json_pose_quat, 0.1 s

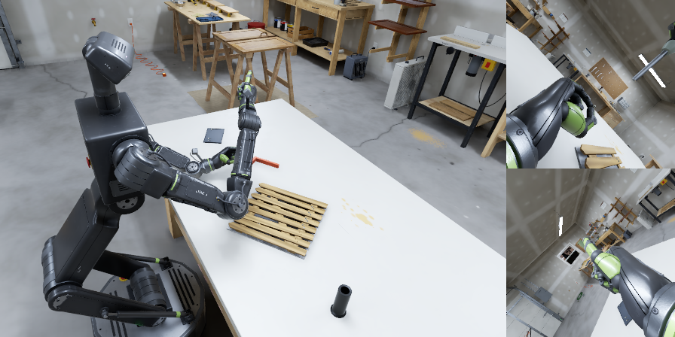R 493 107 438, -26 96 11, 96 24 15, 0, tips 67 94 79, 22 35 66, 6 32 58, -12 29 54, -27 35 68. L 511 60 127, 65 -75 13, -72 -66 -23, 0, tips 17 -40 106, 19 -53 108, 6 -44 69, -10 -41 61, -21 -40 55. Base. Camera -54 -1002 942, 41 70 -59, 88 -48 4
{"right": {"position": [0.493, 0.107, 0.438], "rotation": [0.556, -0.364, -0.560, -0.495], "gripper": 0.000, "thumb": [0.067, 0.094, 0.079], "index": [0.022, 0.035, 0.066], "middle": [0.006, 0.032, 0.058], "ring": [-0.012, 0.029, 0.054], "little": [-0.027, 0.035, 0.068]}, "left": {"position": [0.511, 0.060, 0.127], "rotation": [0.231, 0.564, -0.345, 0.714], "gripper": 0.000, "thumb": [0.017, -0.040, 0.106], "index": [0.019, -0.053, 0.108], "middle": [0.006, -0.044, 0.069], "ring": [-0.010, -0.041, 0.061], "little": [-0.021, -0.040, 0.055]}, "base": [0.000, 0.000, 0.000]}

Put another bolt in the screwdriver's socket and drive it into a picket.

{"right": {"position": [0.493, 0.107, 0.439], "rotation": [0.555, -0.365, -0.561, -0.494], "thumb": [0.065, 0.095, 0.079], "index": [0.022, 0.038, 0.061], "middle": [0.005, 0.036, 0.056], "ring": [-0.012, 0.031, 0.050], "little": [-0.027, 0.036, 0.065]}, "left": {"position": [0.514, 0.052, 0.135], "rotation": [0.231, 0.570, -0.267, 0.742], "thumb": [0.018, -0.041, 0.105], "index": [0.019, -0.052, 0.107]}}
